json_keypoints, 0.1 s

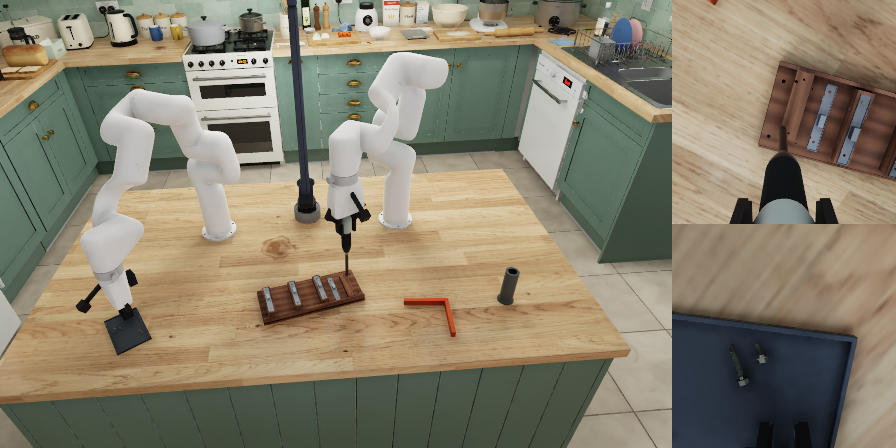R 473 -542 40, 1 -1 -100, -77 -63 0, 11. L 381 120 233, 3 1 -100, 48 -88 1, 34. Camera 1444 44 1028, -80 4 -60, 7 100 -3
{"right": {"points": [471.8, -540.5, 159.9, 485.3, -532.4, 40.0, 461.3, -552.0, 39.9]}, "left": {"points": [377.8, 118.8, 353.0, 394.4, 95.9, 233.3, 368.2, 143.3, 232.9]}}

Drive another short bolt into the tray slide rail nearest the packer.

{"right": {"points": [472.8, -540.5, 153.9, 486.3, -532.3, 34.0, 462.3, -551.9, 34.0]}, "left": {"points": [377.9, 117.8, 353.0, 386.2, 109.8, 233.2, 376.5, 127.5, 233.0]}}
